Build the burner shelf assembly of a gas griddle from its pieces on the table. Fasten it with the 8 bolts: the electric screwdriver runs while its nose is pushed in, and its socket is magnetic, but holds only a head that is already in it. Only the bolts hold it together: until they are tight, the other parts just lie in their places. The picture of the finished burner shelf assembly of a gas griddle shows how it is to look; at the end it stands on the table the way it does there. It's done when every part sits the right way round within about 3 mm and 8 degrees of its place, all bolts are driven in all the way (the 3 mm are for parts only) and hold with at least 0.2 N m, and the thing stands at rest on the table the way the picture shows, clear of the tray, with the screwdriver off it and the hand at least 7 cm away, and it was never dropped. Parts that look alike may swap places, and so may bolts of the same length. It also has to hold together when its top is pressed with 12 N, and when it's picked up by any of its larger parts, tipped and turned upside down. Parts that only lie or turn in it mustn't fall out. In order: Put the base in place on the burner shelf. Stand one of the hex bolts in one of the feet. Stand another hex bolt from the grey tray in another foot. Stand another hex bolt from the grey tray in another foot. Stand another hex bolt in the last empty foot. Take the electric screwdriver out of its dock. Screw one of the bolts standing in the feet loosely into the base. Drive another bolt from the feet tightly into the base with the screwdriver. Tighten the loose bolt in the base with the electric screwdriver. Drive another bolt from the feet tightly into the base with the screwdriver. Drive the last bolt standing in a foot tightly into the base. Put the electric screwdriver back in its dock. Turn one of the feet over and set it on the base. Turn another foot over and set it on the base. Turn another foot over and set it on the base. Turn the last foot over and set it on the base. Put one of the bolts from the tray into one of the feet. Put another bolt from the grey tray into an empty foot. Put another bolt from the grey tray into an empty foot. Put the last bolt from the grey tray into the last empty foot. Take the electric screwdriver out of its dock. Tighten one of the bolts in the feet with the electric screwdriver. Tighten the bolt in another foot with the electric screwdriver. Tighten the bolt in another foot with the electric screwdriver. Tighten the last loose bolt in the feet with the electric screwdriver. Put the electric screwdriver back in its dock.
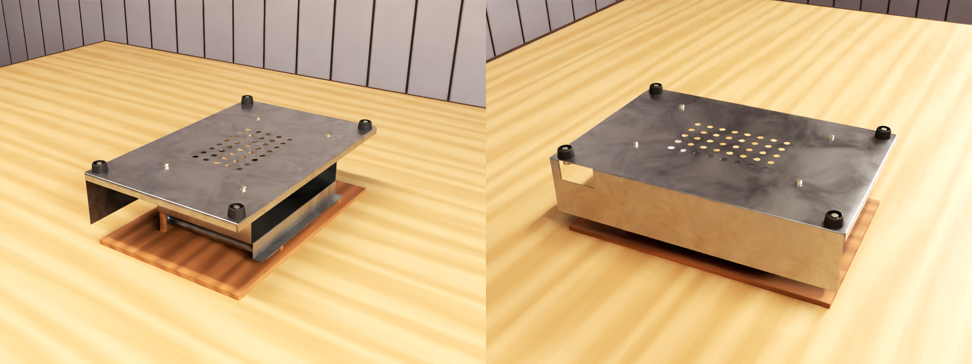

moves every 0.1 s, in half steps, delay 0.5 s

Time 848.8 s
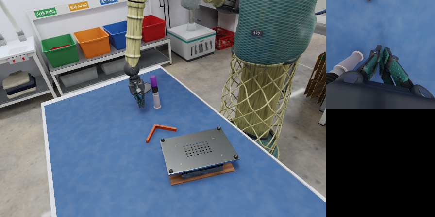C538 R449684504511599500401511498006e481515528

R517474402504484459500
R515474406496486464500
R517474406491486467500
R517474406487490469500
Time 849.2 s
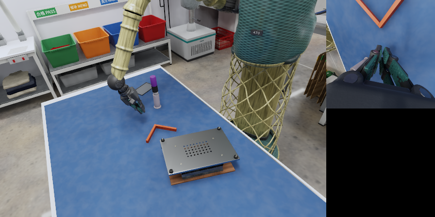C538 R452679484542589520411545489006e482529514

R517474404481492472500
R517478402476494476500
R516480400470496479500
R514484398462500480500
